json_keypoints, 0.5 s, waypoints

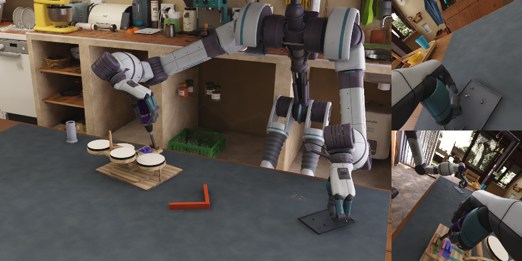R 638 -403 952, -6 22 -97, 15 97 21, 24, tips 22 36 153, 34 78 154, 8 82 154. L 753 330 788, 4 -2 -100, -88 -47 -3, 0, tips 24 -45 133, 27 -72 135, 8 -54 93. Base. Camera 2017 472 1547, -84 -41 -37, -44 90 0
{"right": {"points": [644.6, -429.4, 1069.2, 634.6, -424.5, 947.7, 641.0, -382.1, 956.9], "thumb": [21.8, 35.7, 153.0], "index": [33.8, 77.8, 154.0], "middle": [8.1, 82.0, 153.6]}, "left": {"points": [748.1, 331.8, 908.3, 744.3, 325.1, 788.1, 761.8, 334.6, 788.7], "thumb": [24.1, -44.9, 133.5], "index": [27.0, -71.6, 135.2], "middle": [8.4, -54.3, 92.7]}, "base": [0.0, 0.0, 0.000]}

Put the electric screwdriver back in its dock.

{"right": {"points": [643.6, -429.3, 1069.2, 634.7, -417.2, 949.3, 638.9, -389.1, 955.3], "thumb": [21.7, 57.7, 146.0], "index": [32.5, 70.8, 152.0], "middle": [8.7, 68.2, 147.9]}, "left": {"points": [747.7, 332.1, 908.5, 743.9, 325.3, 788.3, 761.5, 334.7, 788.9], "thumb": [24.2, -45.3, 133.1], "index": [27.0, -71.0, 135.5], "middle": [8.9, -54.9, 92.9]}, "base": [-0.2, 0.0, 0.000]}
